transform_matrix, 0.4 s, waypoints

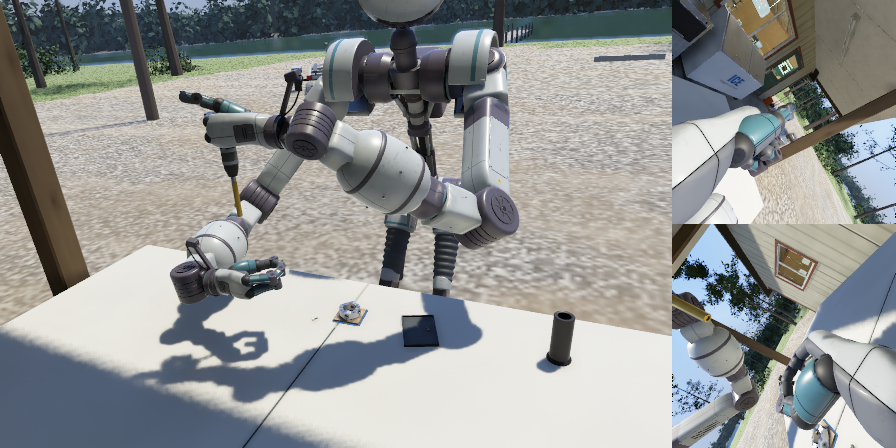R 668 -111 178, -69 71 13, 72 69 0, 0, tips 25 50 133, 28 66 135, 9 55 87. L 666 -240 511, -58 -82 1, -81 58 8, 0, tips 84 -118 98, 32 -44 78, 7 -44 75. Base. Camera 1448 436 675, -81 -43 -39, -43 90 -8
right matrix: 0.094 0.720 -0.688 0.668 -0.096 0.694 0.713 -0.111 0.991 -0.002 0.134 0.178; gripper: 0.000; thumb: 0.025 0.050 0.133; index: 0.028 0.066 0.135; middle: 0.009 0.055 0.087
left matrix: 0.074 -0.814 -0.576 0.666 -0.038 0.575 -0.817 -0.240 0.997 0.082 0.012 0.511; gripper: 0.000; thumb: 0.084 -0.118 0.098; index: 0.032 -0.044 0.078; middle: 0.007 -0.044 0.075
base: 0.000 0.000 0.000

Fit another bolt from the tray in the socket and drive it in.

right matrix: 0.101 0.749 -0.655 0.668 -0.105 0.663 0.742 -0.111 0.989 -0.006 0.145 0.178; thumb: 0.025 0.051 0.132; middle: 0.009 0.055 0.086
left matrix: 0.070 -0.829 -0.555 0.663 -0.047 0.553 -0.832 -0.234 0.996 0.084 0.000 0.505; thumb: 0.083 -0.118 0.099; index: 0.032 -0.049 0.074; middle: 0.007 -0.048 0.069
